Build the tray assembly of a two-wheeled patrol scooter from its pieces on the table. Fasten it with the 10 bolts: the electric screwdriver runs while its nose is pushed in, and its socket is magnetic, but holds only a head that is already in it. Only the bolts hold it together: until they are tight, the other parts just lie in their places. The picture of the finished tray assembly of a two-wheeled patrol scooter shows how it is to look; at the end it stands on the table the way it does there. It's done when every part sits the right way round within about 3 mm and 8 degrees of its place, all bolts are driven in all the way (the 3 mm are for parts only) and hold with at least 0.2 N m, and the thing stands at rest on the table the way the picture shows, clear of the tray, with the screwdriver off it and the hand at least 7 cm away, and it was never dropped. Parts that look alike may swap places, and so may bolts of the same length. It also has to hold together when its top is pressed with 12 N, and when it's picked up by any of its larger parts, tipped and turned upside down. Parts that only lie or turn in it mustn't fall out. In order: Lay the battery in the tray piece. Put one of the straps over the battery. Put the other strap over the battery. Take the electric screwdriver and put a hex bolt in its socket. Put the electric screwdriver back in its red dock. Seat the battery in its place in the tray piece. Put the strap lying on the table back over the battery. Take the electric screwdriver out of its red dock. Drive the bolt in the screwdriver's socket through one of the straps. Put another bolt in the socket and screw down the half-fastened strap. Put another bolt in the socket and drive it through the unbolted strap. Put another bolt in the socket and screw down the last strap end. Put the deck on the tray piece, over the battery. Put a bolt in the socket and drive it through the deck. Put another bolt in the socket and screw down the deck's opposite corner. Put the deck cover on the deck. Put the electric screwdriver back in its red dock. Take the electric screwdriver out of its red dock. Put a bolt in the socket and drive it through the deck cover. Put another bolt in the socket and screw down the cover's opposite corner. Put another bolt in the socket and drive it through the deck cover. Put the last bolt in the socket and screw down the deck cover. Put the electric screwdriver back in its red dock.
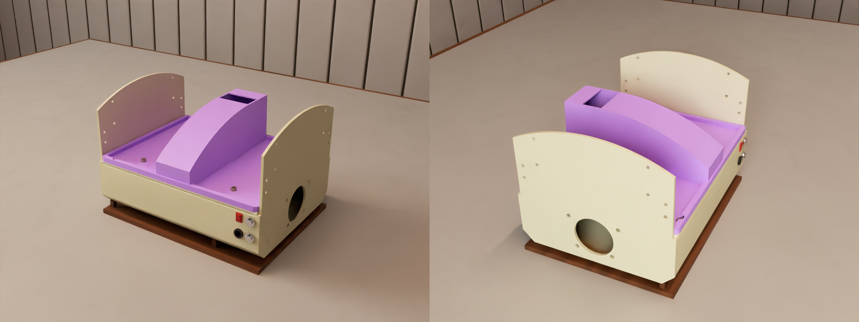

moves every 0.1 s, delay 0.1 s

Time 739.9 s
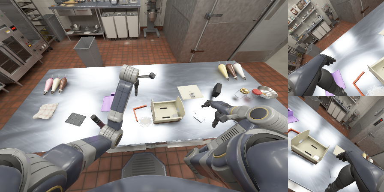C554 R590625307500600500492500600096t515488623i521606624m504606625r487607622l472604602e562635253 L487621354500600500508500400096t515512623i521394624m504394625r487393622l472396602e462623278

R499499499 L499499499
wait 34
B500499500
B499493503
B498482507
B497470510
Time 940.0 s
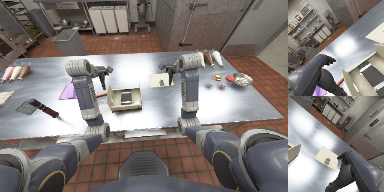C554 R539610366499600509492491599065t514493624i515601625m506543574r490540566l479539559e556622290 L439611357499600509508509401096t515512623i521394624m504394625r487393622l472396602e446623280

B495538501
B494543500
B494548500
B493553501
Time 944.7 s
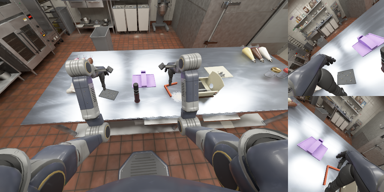C554 R540610366499600509492491599092t515489623i523605624m505587625r490540566l479539559e557622290 L440611358499600509508509401096t515512623i521394624m504394625r487393622l472396602e446623280

Rm501520500
hold
hold
hold
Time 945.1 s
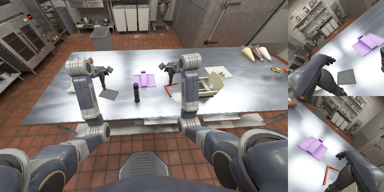C554 R540610366499600509492491599096t515488623i524606624m506606625r490540566l479539559e557622290 L440611358499600509508509401096t515512623i521394624m504394625r487393622l472396602e446623280

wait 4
L494499499
L484499498
L472499497
L461498497
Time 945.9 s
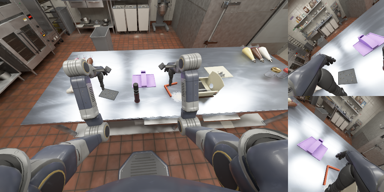C554 R540610366499600509492491599096t515488623i524606624m506606625r490540566l479539559e556622290 L435611357499600509507509401096t515512623i521394624m504394625r487393622l472396602e444622281

L460497497
L467498497
L479498497501500500500
L492499498
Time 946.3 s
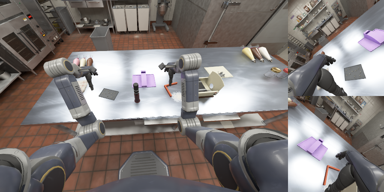C554 R540610366499600509492491599096t515488623i524606624m506606625r490540566l479539559e557622290 L419610356500600509508509401096t515512623i521394624m504394625r487393622l472396602e439621282

hold
hold
hold
L500499499
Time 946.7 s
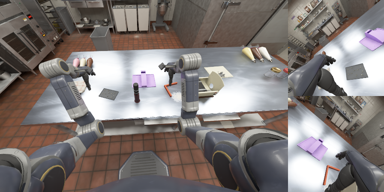C554 R540610366499600509492491599096t515488623i524606624m506606625r490540566l479539559e557622290 L418610356499600510507510401096t515512623i521394624m504394625r487393622l472396602e439621282

hold
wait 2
R496499498t500502501i500498501m500498500
R486499497
R474499497499500500500t500506501i500496501m500494500
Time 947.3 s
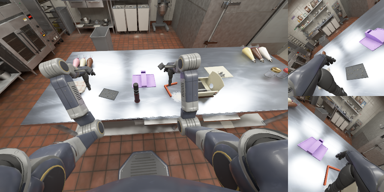C554 R537610366499600509492491599096t515489623i524604625m506605625r490540566l479539559e556622290 L418610356499600509507510401096t515512623i521394624m504394625r487393622l472396602e439621282

R461498496498500500500i500496500
R454497495498501500500t500509502i500496501m500495501r500500499
R454499494498501500500t500521504i500492501m500490501r500500497l500501498
R455501494498500500500t500525503i500492501m500488500l501500497
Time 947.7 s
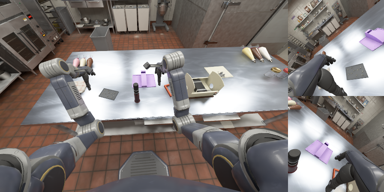C554 R518609364499600505493494600080t515500626i523594628m506597626r490540565l479539559e548619293 L418610356499600509508510401096t515512623i521394624m504394625r487393622l472396602e439621282

R453502494498500500500t501534500i499487501m500484499r500500497l501500497
R451502494498501500500t501520498i500494499m500490499r500500497l501500498
R451501495498501500500t501518495i500493498m500490499r500500497l500500498
R455500495498500500500t501511495i500493497m500490498
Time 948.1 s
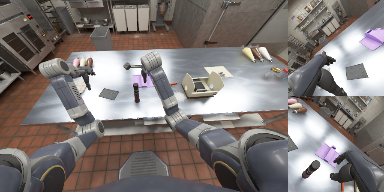C554 R496611361500600502493498600033t516532625i523579628m506581625r490540561l479539555e538615296 L418610356499600510507510401096t515512623i521394624m504394625r487393622l472396602e439621282

R465500495498500500500t500497498i500499497m500496499r500500501l500500501
R477500496t499478501i501508498m500506501r500500502
R490500498t499471502i501512499m500511502
R499499499t499478501r500500502l500500502
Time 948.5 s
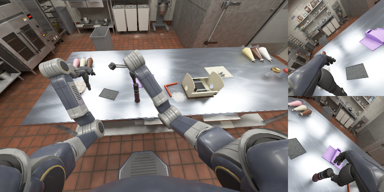C554 R485611360500600500494500600049t516519625i523583625m506583625r490540562l479539556e532612297 L418610356500600510508510401096t515512623i521394624m504394625r487393622l472396602e439621282

Rr500500502
R502499499r500500502l500500502
Rr500500502l500500502
hold
hold
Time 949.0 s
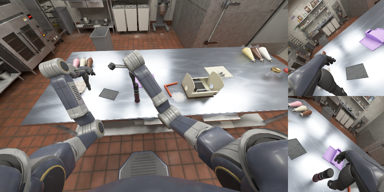C554 R485611360500600500493500600064t515507625i524586625m506586625r490540566l479539559e532612297 L418610356500600510507510401096t515512623i521394624m504394625r487393622l472396602e439621282

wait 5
R501500499
R502504498
R503509498
R504516498
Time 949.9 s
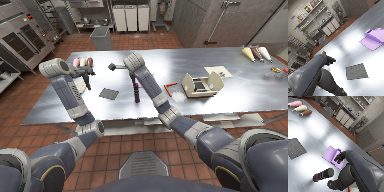C554 R486613360500600500493500600064t515507625i524586625m506586625r490540566l479539559e533613296 L418610356500600510507510401096t515512623i521394624m504394625r487393622l472396602e439621282

R505521498
R505523497
R503524497500499501500
R501525498
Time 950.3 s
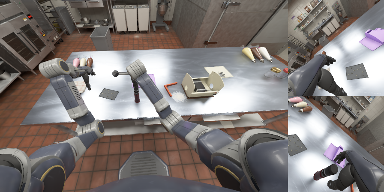C554 R487623359499600500493500600064t515507625i524586625m506586625r490540566l479539559e536619291 L418610356500600509507509401096t515512623i521394624m504394625r487393622l472396602e439621282

R501525499
R501523499
R500521499
R500517500
